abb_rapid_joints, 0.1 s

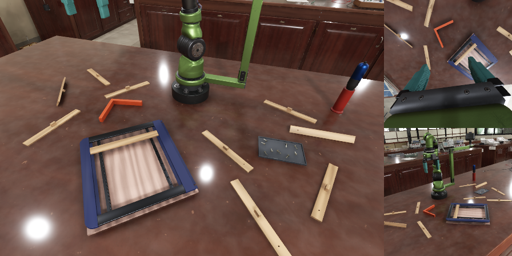R joints 39 2 -1 81 -41 120 -83, 264 -218 373, 0 0 -100, -3 100 0, 94. Camera 785 231 508, -72 -20 -66, -29 96 2
MoveAbsJ [39.0,1.9,-0.9,80.9,-40.9,120.0,-82.5], vmax, fine, tool0;
g_MoveTo 94.0;

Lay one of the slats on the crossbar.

MoveAbsJ [39.9,6.0,-1.3,79.7,-38.5,115.8,-90.7], vmax, fine, tool0;
g_MoveTo 83.0;
